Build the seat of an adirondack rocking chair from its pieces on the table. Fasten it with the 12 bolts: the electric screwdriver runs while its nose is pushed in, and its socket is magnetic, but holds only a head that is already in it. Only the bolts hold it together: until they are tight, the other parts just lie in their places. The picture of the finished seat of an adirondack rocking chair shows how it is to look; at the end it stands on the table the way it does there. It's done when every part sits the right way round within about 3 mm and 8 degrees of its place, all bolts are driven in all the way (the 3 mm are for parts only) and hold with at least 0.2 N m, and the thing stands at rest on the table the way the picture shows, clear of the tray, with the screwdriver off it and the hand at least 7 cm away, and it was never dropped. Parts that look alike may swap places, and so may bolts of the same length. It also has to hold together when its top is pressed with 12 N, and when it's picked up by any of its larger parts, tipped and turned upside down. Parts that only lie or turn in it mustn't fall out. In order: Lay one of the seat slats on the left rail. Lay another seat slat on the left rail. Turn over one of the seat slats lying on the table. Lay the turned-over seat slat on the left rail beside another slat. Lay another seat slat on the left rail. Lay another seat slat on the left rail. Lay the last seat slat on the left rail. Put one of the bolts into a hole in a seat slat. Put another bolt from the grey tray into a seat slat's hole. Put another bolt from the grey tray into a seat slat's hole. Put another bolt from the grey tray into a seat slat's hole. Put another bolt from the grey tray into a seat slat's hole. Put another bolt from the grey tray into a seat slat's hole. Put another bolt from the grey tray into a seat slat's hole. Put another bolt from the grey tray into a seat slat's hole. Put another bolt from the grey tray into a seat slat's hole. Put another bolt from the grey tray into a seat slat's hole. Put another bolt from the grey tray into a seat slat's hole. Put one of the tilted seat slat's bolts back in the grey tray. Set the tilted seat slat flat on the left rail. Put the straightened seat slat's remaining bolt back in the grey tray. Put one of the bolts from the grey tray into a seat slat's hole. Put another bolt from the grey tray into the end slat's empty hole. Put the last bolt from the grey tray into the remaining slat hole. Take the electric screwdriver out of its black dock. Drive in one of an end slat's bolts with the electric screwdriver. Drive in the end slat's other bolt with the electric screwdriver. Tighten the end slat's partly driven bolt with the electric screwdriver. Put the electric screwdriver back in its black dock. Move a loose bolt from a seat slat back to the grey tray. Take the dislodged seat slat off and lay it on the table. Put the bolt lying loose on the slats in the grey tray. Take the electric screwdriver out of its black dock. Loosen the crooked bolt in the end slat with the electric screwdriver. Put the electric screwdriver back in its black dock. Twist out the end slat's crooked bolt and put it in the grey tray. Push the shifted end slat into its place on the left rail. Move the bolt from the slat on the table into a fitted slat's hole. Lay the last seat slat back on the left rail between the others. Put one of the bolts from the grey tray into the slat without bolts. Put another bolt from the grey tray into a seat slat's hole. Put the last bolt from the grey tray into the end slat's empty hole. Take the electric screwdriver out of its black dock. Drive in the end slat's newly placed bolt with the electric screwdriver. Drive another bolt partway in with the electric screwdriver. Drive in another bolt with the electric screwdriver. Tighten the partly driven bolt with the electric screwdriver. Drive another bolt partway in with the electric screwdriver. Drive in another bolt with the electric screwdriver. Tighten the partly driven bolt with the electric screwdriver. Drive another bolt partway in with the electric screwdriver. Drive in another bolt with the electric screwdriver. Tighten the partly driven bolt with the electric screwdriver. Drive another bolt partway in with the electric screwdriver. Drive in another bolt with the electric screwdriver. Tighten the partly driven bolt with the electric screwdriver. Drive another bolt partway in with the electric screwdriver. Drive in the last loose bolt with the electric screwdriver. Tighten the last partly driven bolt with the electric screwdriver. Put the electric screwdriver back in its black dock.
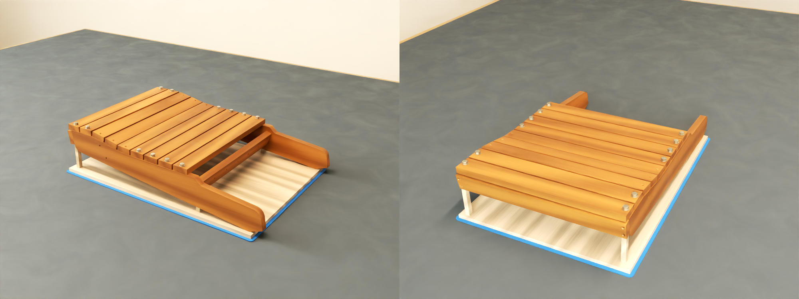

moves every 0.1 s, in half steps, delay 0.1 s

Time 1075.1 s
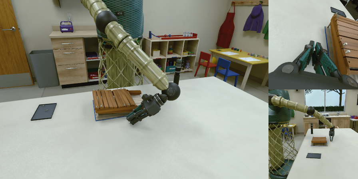C526 R499620419422561489485498599006e464516484

hold
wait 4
R500490500
R500472500
R498444498
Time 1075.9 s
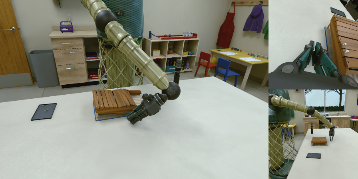C526 R499620419422561489484498599006e464515483

R498422498
R500416500
R500422502504502500500
R496442502516496497500
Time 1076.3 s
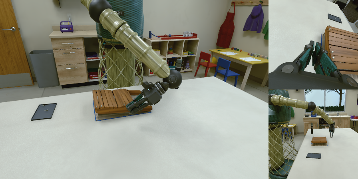C526 R499603419422562489484498599006e458502478

R492462502536486492500
R486478505551478487500
R484486505557474482500
R482492507557472478500
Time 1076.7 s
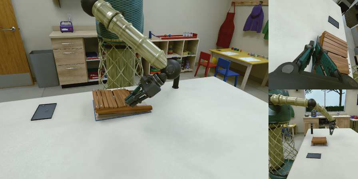C526 R497596420428569498471472592006e451494474

R482496507557470474500
R482496507554468473500
R484498507552466471500
R484500507550466469500
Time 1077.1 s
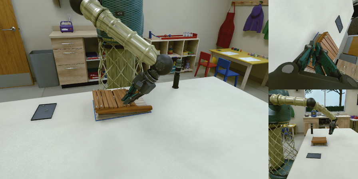C526 R493595422441580513444448565006e439493472

R482502507548464467500
R482506507544462465500
R484508507542462463500
R486510507540462461500
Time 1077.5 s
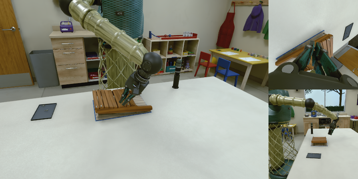C526 R490595423454585526421448531006e427495470

R488512505537462458500
R490516505533462456500
R492518504531462454500
R494520502525464458500
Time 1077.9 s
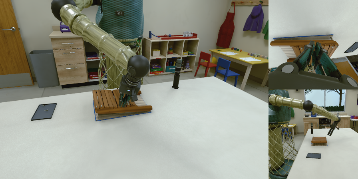C526 R488598424474588540403476490006e417501471

R494526502520470463500
R498530502512480475500
R498534502505492490500
R500528502
